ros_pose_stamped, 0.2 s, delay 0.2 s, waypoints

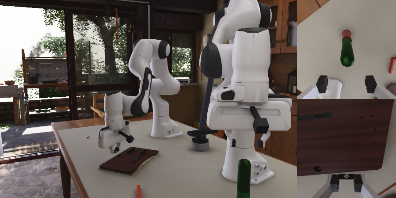R 504 -3 75, -1 1 -100, 84 54 0, 23. L 367 681 285, 1 0 -100, 87 -50 1, 58. Camera 863 1145 487, -42 -90 -14, -90 43 -1
right_pose: {position: {x: 0.5045, y: -0.0028, z: 0.0754}, orientation: {x: -0.480, y: -0.877, z: -0.002, w: 0.005}}
right_gripper: {position: 0.0226}
left_pose: {position: {x: 0.3668, y: 0.6808, z: 0.2852}, orientation: {x: 0.866, y: 0.500, z: 0.001, w: 0.003}}
left_gripper: {position: 0.0578}

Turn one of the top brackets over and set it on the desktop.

right_pose: {position: {x: 0.4885, y: 0.0791, z: 0.0670}, orientation: {x: -0.429, y: -0.903, z: -0.005, w: 0.007}}
right_gripper: {position: 0.0201}
left_pose: {position: {x: 0.3669, y: 0.6807, z: 0.2852}, orientation: {x: 0.866, y: 0.500, z: 0.001, w: 0.003}}
